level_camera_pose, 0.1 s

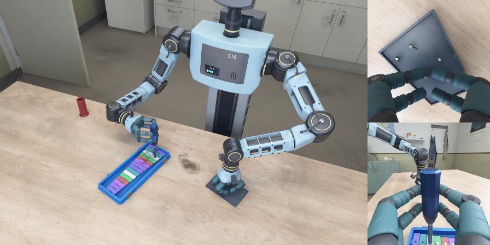R -99 829 849, 83 4 -56, -56 -1 -83, 21, tips 19 -17 128, 19 20 131, -19 21 131, -19 -17 129. L 201 978 687, 2 100 -7, 96 0 28, 6, tips 19 11 109, 19 -11 109, -19 -11 109, -19 12 109. Base. Camera 987, 2 67 74, 100 -3 0
R475707462583504444444499417021t500500500i500500500m500500500r500500500 L550745422502600493596500528006t500500500i500500500m500500500r500500500 B500500500

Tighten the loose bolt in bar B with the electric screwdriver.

R475708462583504444444500417006t500522490i500462477m500462478r500534480 Lm500499500r500499500
